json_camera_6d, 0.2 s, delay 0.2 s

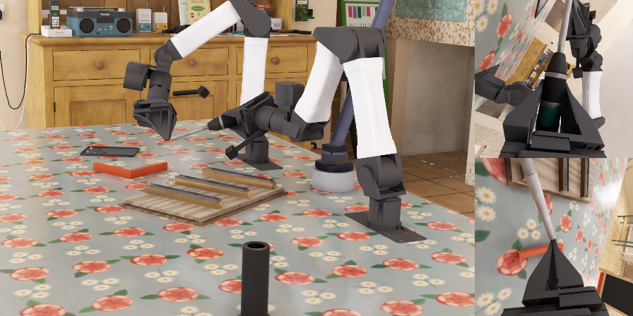R -173 -54 1922, -8 84 -54, -26 -54 -80, 1. L -20 -92 1901, -58 -20 79, -31 -84 -44, 35. Camera 473, 2 -97 -22
{"right": {"position": [-0.173, -0.054, 1.922], "rotation": [0.962, -0.074, -0.264, -0.261, -0.538, -0.801], "gripper": 0.001}, "left": {"position": [-0.020, -0.092, 1.901], "rotation": [-0.755, 0.497, -0.428, -0.308, -0.845, -0.438], "gripper": 0.035}}

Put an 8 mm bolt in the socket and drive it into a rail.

{"right": {"position": [-0.173, -0.055, 1.921], "rotation": [0.963, -0.072, -0.260, -0.256, -0.549, -0.796], "gripper": 0.000}, "left": {"position": [-0.021, -0.093, 1.900], "rotation": [-0.754, 0.495, -0.432, -0.303, -0.846, -0.439], "gripper": 0.025}}
